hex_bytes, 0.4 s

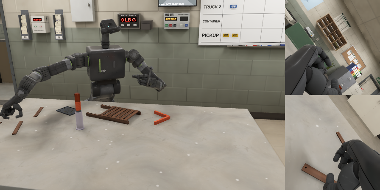R -728 546 1259, 0 100 0, -97 0 -23, 17, tips 17 24 106, 17 69 108, 6 43 74, -10 40 66, -21 39 60. L -56 373 1552, -86 -29 -42, -49 23 84, 18, tips 17 -24 107, 17 -70 107, 6 -44 74, -10 -40 66, -21 -39 59. Base. Camera 618, 0 31 95, 100 1 0

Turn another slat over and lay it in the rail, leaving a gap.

8477D0A6F7F38097FFD26800800800800800800800800800800800800800800800800800800800800800CE7800800800800800800800800800800800800800800800800800800
